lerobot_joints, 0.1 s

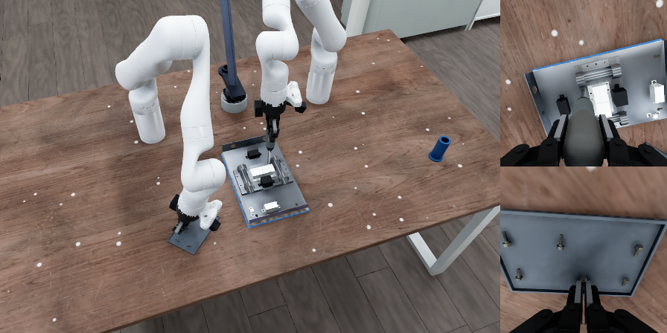R joints 22 47 19 97 -3 51 41, 480 -310 30, -21 -22 -95, 73 -69 0, 2. L joints 88 32 59 104 -30 61 -94, 340 16 182, 1 0 -100, 97 -24 1, 34. Camera 1131 -337 1096, -58 21 -78, 32 95 1
{"right_j1.pos": 21.8, "right_j2.pos": 47.3, "right_j3.pos": 18.5, "right_j4.pos": 97.4, "right_j5.pos": -3.0, "right_j6.pos": 51.1, "right_j7.pos": 41.4, "right_grip.pos": 2, "left_j1.pos": 87.9, "left_j2.pos": 31.6, "left_j3.pos": 58.7, "left_j4.pos": 104.2, "left_j5.pos": -30.3, "left_j6.pos": 61.3, "left_j7.pos": -94.1, "left_grip.pos": 40}

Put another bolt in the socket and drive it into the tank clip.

{"right_j1.pos": 21.8, "right_j2.pos": 47.4, "right_j3.pos": 18.5, "right_j4.pos": 97.4, "right_j5.pos": -3.0, "right_j6.pos": 51.0, "right_j7.pos": 41.4, "right_grip.pos": 0, "left_j1.pos": 87.7, "left_j2.pos": 31.9, "left_j3.pos": 58.4, "left_j4.pos": 104.5, "left_j5.pos": -30.6, "left_j6.pos": 60.9, "left_j7.pos": -93.8, "left_grip.pos": 0}
